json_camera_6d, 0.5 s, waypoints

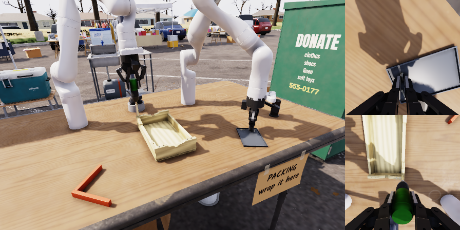R -176 -139 847, 4 89 46, -91 22 -35, 33. L 363 50 861, 5 90 43, -42 41 -81, 7. Camera 460, -4 -90 -43
{"right": {"position": [-0.176, -0.139, 0.847], "rotation": [0.411, 0.399, -0.820, -0.911, 0.224, -0.347], "gripper": 0.033}, "left": {"position": [0.363, 0.050, 0.861], "rotation": [0.908, 0.140, -0.395, -0.417, 0.411, -0.811], "gripper": 0.007}}

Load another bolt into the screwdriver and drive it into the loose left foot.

{"right": {"position": [-0.177, -0.131, 0.852], "rotation": [0.410, 0.398, -0.821, -0.911, 0.222, -0.348], "gripper": 0.000}, "left": {"position": [0.364, 0.054, 0.864], "rotation": [0.908, 0.140, -0.395, -0.416, 0.411, -0.811], "gripper": 0.008}}
